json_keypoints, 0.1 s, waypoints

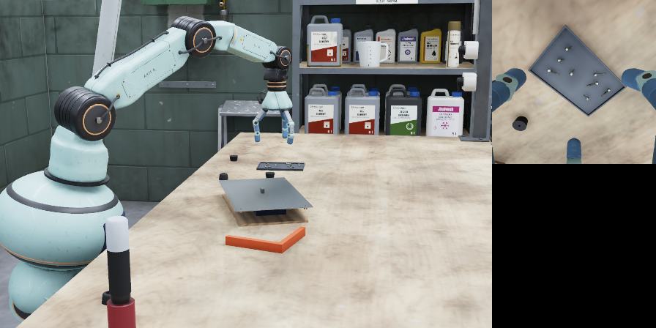R 380 522 858, 1 -1 -100, 96 27 1, 109, tips 0 -63 147, 54 31 147, -54 31 147. Base. Camera 687 -1643 1244, -18 96 -21, 98 18 -1
{"arm": {"points": [378.4, 523.7, 978.0, 317.4, 504.7, 857.6, 442.0, 539.2, 858.5], "thumb": [0.0, -63.0, 146.8], "index": [54.2, 31.3, 146.6], "middle": [-54.1, 31.3, 147.1]}, "base": [0.0, 0.0, 0.000]}

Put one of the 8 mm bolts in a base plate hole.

{"arm": {"points": [377.9, 532.2, 977.6, 316.8, 513.5, 857.0, 442.0, 548.6, 858.2], "thumb": [0.0, -62.4, 146.7], "index": [54.8, 31.9, 146.9], "middle": [-54.3, 31.6, 147.0]}, "base": [0.0, -0.1, 0.000]}
